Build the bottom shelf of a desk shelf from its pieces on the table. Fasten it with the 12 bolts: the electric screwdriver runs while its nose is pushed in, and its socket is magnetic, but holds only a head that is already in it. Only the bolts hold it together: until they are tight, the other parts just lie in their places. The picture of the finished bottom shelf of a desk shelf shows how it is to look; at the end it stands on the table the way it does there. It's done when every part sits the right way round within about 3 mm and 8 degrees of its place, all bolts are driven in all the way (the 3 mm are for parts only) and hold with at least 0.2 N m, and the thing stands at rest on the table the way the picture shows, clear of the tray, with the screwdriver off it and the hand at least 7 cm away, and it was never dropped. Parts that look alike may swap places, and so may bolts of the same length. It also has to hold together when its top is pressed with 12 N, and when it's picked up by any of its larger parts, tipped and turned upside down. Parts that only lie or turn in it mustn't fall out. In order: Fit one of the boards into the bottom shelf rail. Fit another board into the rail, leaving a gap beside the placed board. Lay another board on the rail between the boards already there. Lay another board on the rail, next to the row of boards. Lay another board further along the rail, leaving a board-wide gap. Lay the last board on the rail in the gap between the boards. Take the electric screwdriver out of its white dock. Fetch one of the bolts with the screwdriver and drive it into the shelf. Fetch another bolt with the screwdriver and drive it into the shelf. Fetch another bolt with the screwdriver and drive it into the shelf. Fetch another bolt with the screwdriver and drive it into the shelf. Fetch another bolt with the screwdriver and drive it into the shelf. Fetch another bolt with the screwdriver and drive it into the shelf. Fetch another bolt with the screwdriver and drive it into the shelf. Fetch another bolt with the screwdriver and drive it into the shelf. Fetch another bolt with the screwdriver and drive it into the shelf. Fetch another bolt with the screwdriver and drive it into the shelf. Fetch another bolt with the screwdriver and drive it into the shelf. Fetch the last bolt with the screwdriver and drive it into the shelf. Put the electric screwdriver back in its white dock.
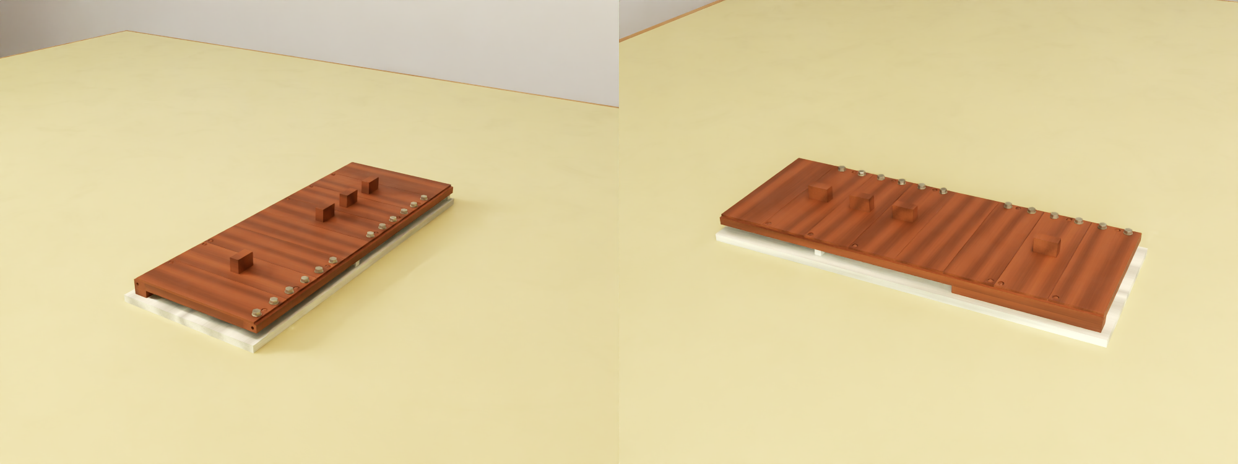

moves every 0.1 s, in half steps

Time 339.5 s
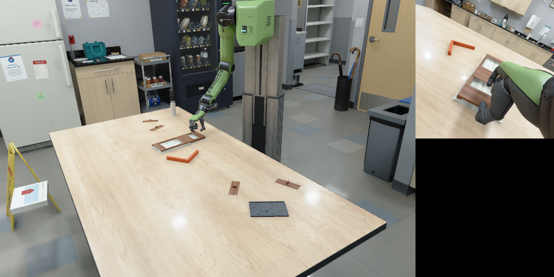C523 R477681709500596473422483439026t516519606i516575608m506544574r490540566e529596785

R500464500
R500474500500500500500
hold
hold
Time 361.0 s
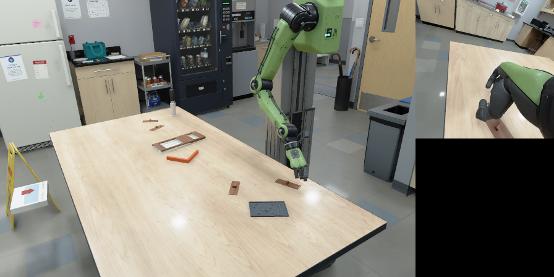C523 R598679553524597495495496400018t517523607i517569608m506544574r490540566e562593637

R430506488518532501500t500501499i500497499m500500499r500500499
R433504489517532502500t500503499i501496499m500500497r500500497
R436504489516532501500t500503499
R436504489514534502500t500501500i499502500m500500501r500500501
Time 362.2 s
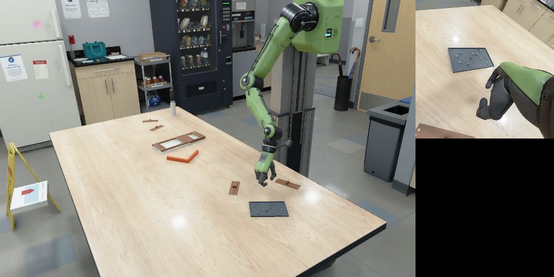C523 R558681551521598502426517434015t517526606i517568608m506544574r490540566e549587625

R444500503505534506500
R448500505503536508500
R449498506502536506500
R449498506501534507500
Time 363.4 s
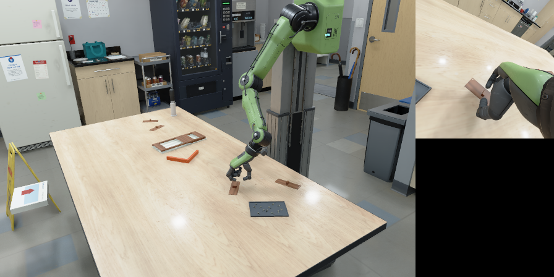C523 R527681557502600492400502505015t517526606i517568608m506544574r490540566e547586618

R464496518497530510500
R469496516499524508500
R482498509499516506500
R492498503
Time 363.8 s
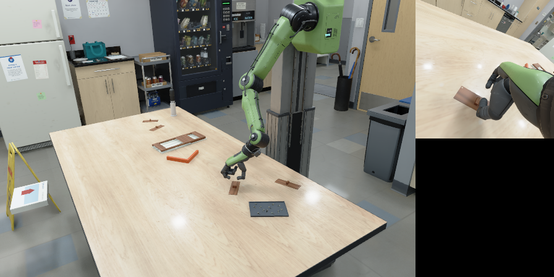C523 R521681560495599491402497520015t517526606i517568608m506544574r490540566e547586616

R498498501
hold
hold
hold
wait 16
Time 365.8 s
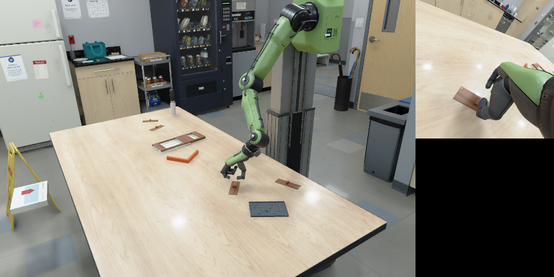C523 R521680560495599491402497520015t517526606i517568608m506544574r490540566e547586616

R503518498503502498500
R506542495511502494500
R508546497514502495500
R506534498509502495500
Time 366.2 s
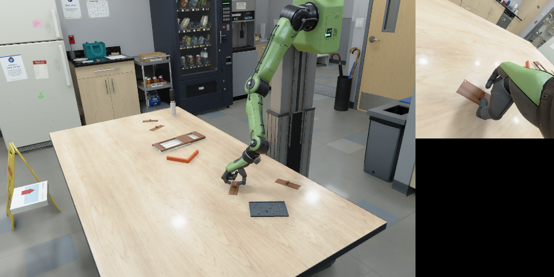C523 R522688559498600497402499521015t517526606i517568608m506544574r490540566e553589610

R503520500506502498500
R501514502
R500508500503500498500
R500506500
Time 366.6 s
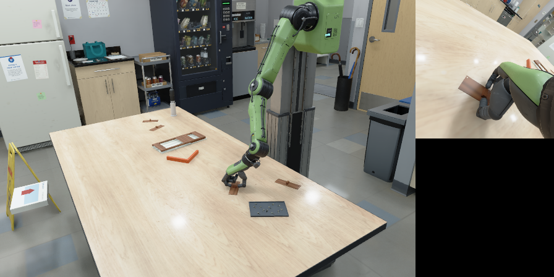C523 R523691559500600500402500522015t517526606i517568608m506544574r490540566e557590605

R500504500
hold
Ri500501500
Rt500503500i500499500
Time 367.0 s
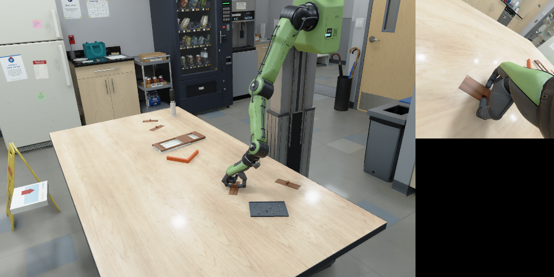C523 R523691559500600500402500522015t517526606i517568608m506544574r490540566e557590604

Ri500497499r500500499
Rt501505498i501495498m500500497r500500497
Rt501507497i501492497
Rt501506498m500500497r500500497
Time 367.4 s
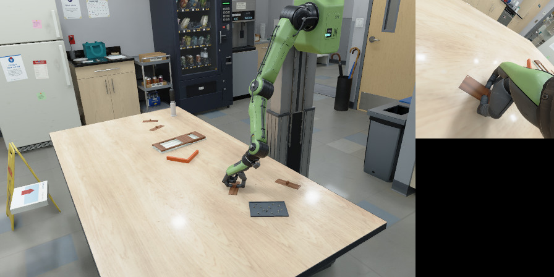C523 R523691559500600500402500522006t518532604i518562605m507544571r490540564e557590605

Rt501505499m500500497r500500497
Ri501496499m500500497r500500497
Rt500505499i501495499m500500497r500500497
Ri501494499m500500497r500500497
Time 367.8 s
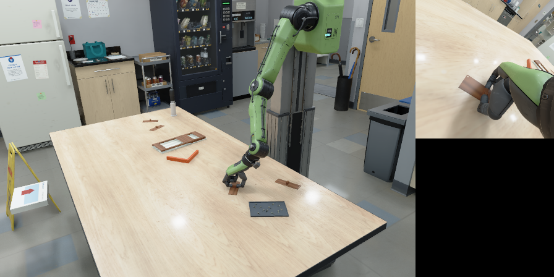C523 R523691559500600500402500522005t518533605i518562606m507544567r490540560e557590605

Rt500506498i501493498m500500497
Rm500500497r500501498
Ri501493497r500501498
R500500500m500501498
R500498500r500501499
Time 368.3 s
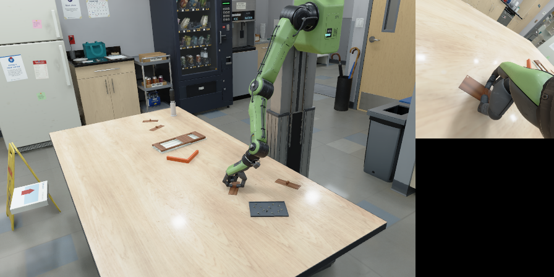C523 R523691559500600500402500522005t518533605i518562607m507544564r490541557e557590605

R500494500498500501500
R500490500r499501499
R501488502497500502500
R500484500494498502500
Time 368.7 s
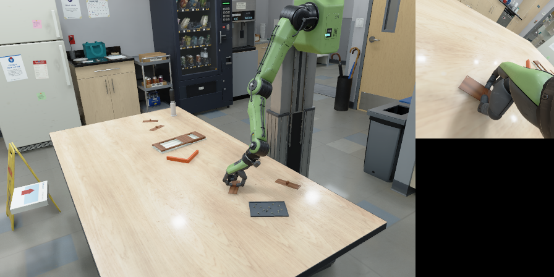C523 R523689559499600499402499522005t518533606i518562607m507545563r489543556e555589607

R500478500494498502500r500501500
R500472500492498503500
R501472502492498503500
R501482502
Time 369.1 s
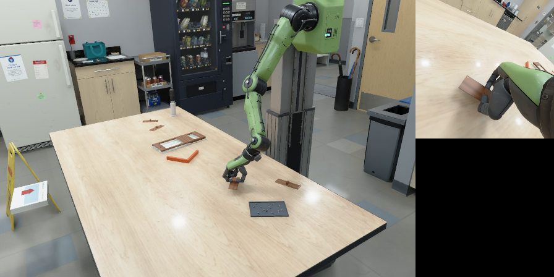C523 R522684559497600494402498520005t518533606i518562607m507545563r489543556e550587613

hold
hold
hold
hold
